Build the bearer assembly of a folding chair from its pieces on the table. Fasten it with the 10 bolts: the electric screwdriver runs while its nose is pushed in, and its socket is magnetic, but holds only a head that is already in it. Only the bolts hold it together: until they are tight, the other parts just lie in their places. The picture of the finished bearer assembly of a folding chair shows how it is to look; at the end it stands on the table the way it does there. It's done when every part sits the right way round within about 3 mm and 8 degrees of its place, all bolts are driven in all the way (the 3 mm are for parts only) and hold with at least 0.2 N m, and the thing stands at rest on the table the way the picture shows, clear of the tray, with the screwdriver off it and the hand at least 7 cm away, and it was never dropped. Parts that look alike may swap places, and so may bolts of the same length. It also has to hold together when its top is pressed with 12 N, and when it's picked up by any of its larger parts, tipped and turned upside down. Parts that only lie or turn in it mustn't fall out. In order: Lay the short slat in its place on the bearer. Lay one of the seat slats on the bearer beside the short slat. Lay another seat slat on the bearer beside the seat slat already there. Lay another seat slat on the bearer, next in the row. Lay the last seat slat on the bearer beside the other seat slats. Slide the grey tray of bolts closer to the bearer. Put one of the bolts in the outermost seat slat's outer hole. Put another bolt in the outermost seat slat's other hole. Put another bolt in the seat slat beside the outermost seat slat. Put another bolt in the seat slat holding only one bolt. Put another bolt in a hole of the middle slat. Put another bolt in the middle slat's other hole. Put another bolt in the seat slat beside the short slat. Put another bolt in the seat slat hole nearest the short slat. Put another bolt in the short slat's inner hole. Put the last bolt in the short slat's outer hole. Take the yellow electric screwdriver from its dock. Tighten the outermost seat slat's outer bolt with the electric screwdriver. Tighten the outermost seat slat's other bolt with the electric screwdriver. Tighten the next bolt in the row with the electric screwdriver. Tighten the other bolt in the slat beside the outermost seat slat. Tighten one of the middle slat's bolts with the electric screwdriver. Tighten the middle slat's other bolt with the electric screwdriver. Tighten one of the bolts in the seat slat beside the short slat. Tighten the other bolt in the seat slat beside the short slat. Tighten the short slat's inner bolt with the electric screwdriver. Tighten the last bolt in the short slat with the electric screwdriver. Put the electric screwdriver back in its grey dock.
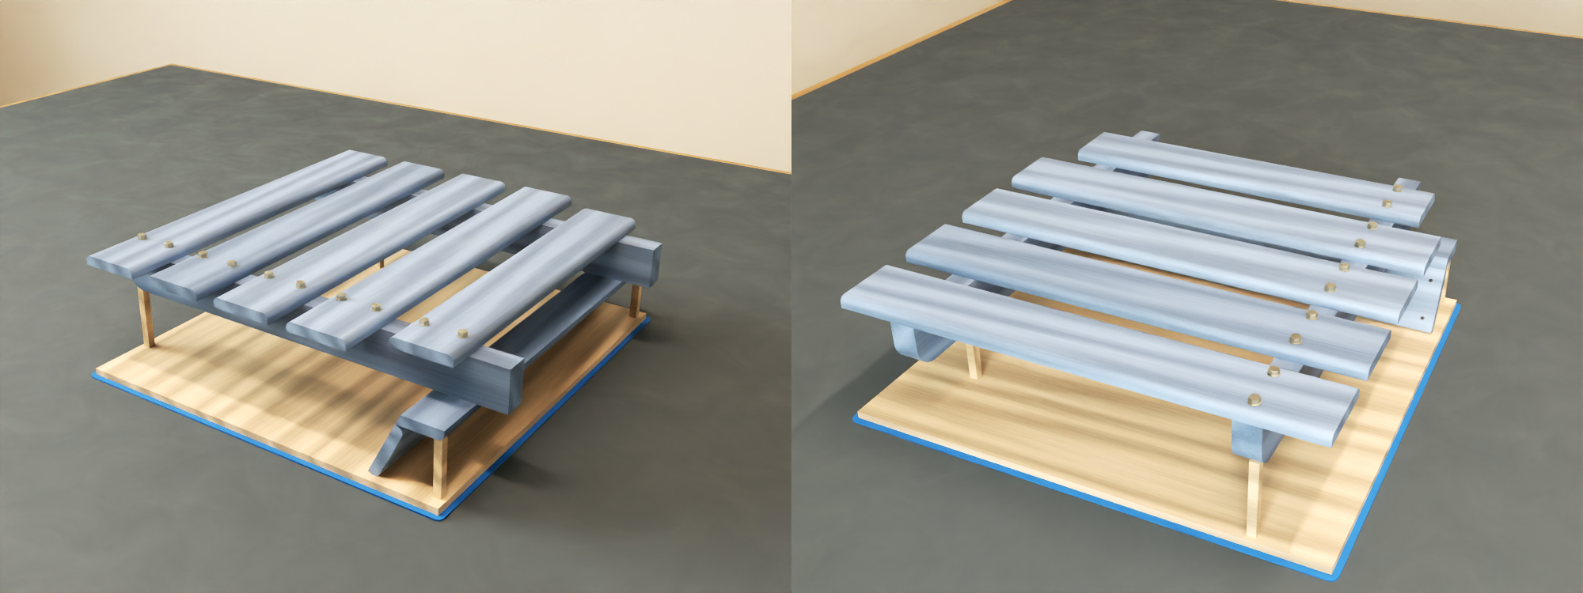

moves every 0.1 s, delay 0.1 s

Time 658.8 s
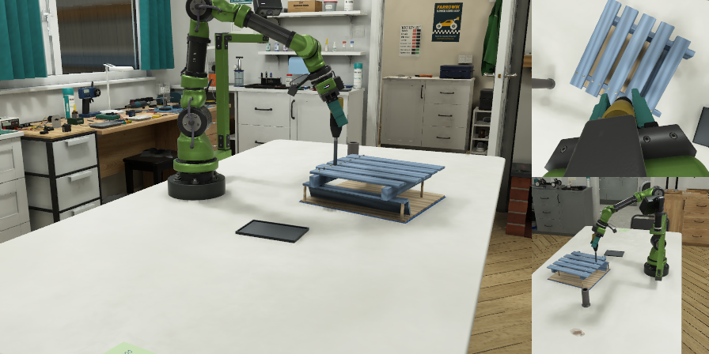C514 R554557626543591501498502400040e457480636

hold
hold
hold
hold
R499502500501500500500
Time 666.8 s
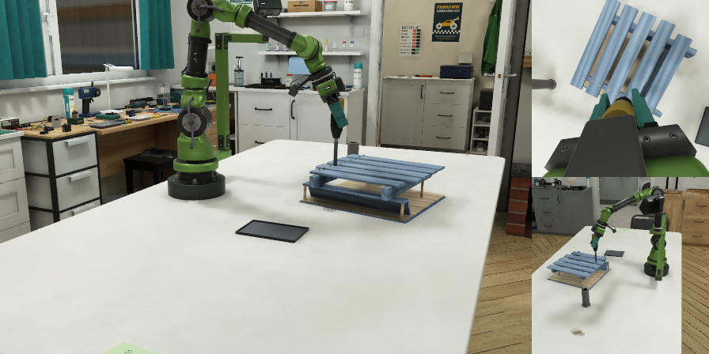C514 R554559625543590502497504400040e458480636

R499492499
R498490497
R496486494
R494490491
R493495489
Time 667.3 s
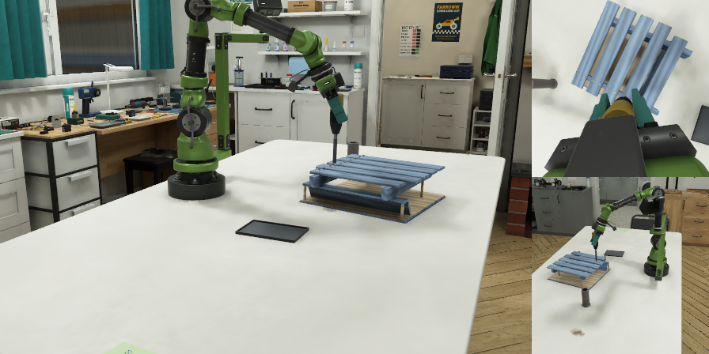C514 R553554623542591502497503400040e455479636

R494499491
R496500494
hold
hold
hold
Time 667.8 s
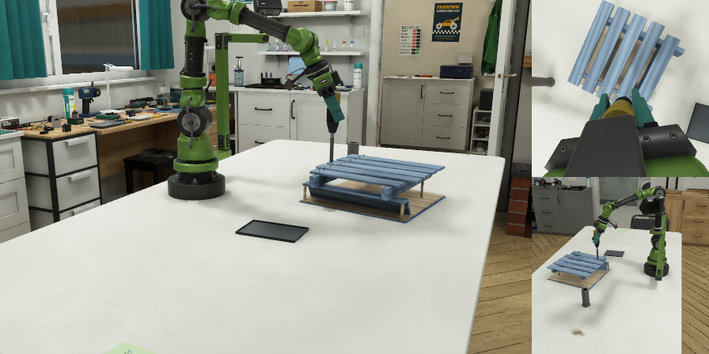C514 R550554620542591502497504400040e454479636

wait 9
R499501500
R498503499
R498503500
R499502500
R500502501
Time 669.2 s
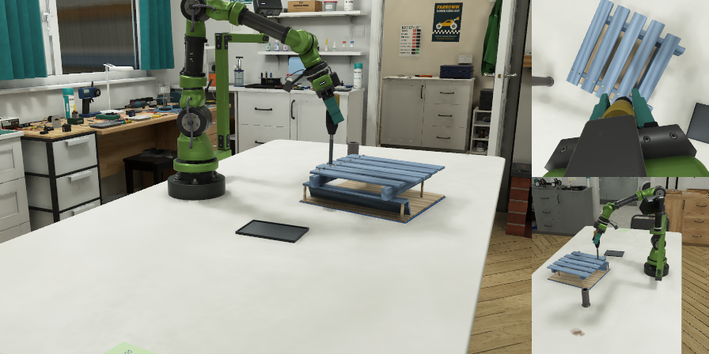C514 R550555620542591502497504400040e454479636

R500503501
R500502500
R500502500
R500504500
R500506500
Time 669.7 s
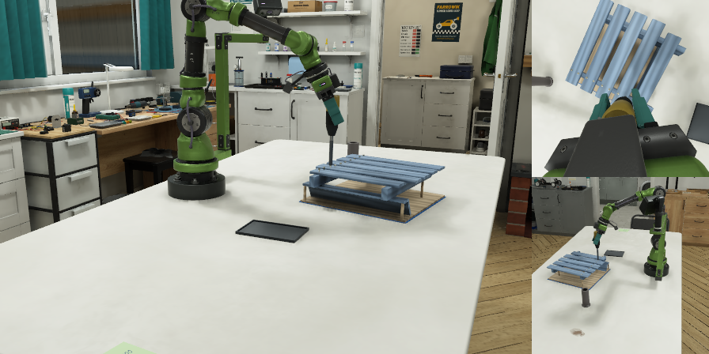C514 R550556620542591502497503400040e454479636

R500508500
R500510500
R500509500
hold
hold
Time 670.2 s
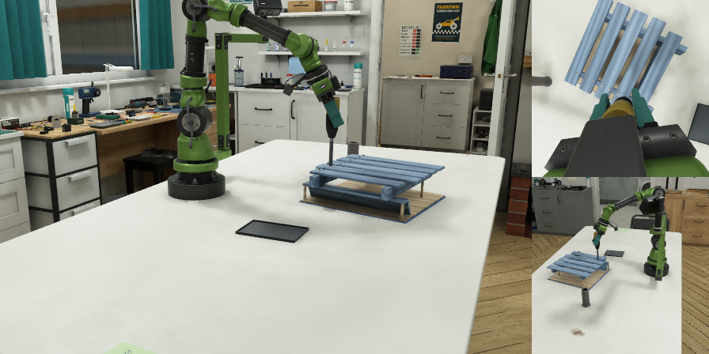C514 R550557620542591502497503400040e455479636

hold
hold
R499508501
hold
hold
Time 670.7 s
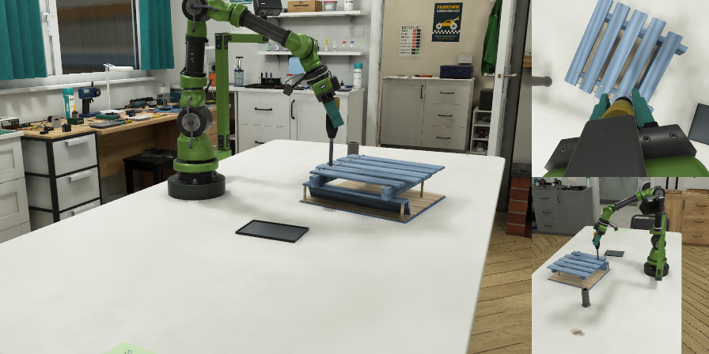C514 R550558620543590502497503400040e454479636

R500508500
hold
hold
R500508500
hold
